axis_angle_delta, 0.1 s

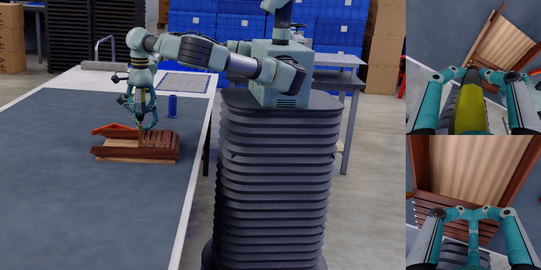R 527 5 73, 1 10 -99, -34 -94 -10, 0, tips 0 -6 132, 5 2 132, -6 4 132. L 536 131 191, 0 2 -100, 82 -57 -2, 27, tips 0 20 144, 19 -12 145, -18 -11 144. Base. Camera 491 1696 652, -11 -94 -33, -99 10 5

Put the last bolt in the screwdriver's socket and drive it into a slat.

right position: 0.0 0.0 0.1; thumb: 0.0 0.7 -0.5; index: -1.0 -0.5 -0.7; middle: 1.0 -0.6 -0.8
left position: 0.1 0.0 0.3; rotation: -0.42 -0.88 0.23 0.1; gripper: 1.2; thumb: 0.2 -2.0 -1.0; index: -3.5 1.9 -2.7; middle: 2.8 1.0 -1.8
base: 0.0 0.0 0.0
